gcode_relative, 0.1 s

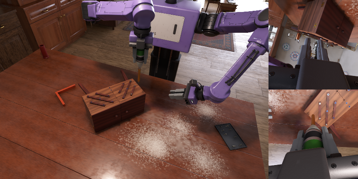R 457 -23 362, 0 0 -100, 26 -97 0, 37. L 438 153 193, -9 -87 -49, 99 -1 -17, 14. Base. Camera 1066 182 785, -68 -25 -69, -38 93 3

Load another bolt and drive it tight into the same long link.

T1 G91 G1 X6.9 Y-5.6 Z-4.1 A0.0 B0.0 C0.0 S27.0
T2 G91 G1 X1.6 Y21.1 Z-7.9 A3.6 B1.1 C1.2 S14.3
